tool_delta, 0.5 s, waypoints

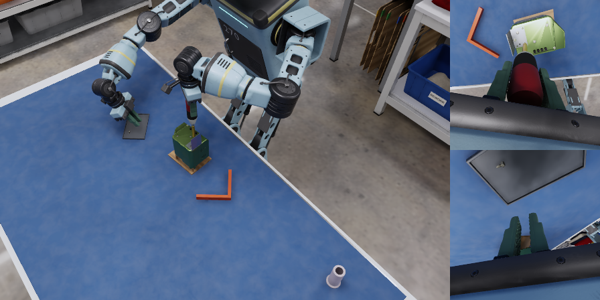R -357 1250 1152, 47 88 -2, 24 -10 97, 14. L -109 1014 995, 0 100 -1, -33 0 95, 37. Base. Camera 1329, 1 78 63, 100 -1 0

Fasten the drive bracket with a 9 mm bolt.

R524491507507523564500 L500500499500500500490 B500500500
